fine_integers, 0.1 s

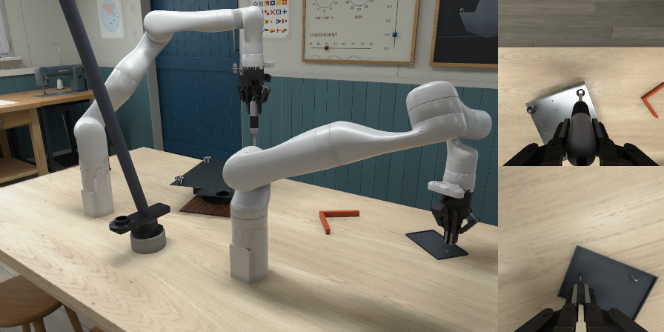R 458 -716 52, 0 0 -100, 29 96 0, 6. L 518 -6 328, 0 0 -100, 0 -100 0, 31. Camera -679 -907 599, 75 58 -31, 61 -79 -2
45786,-71585,5225,-4668,-31059,-12,601,51830,-641,32835,-31407,7,18,3108

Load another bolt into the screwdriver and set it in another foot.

45784,-71588,5228,-4670,-31059,-11,800,51827,-640,32928,-31402,11,3,2134
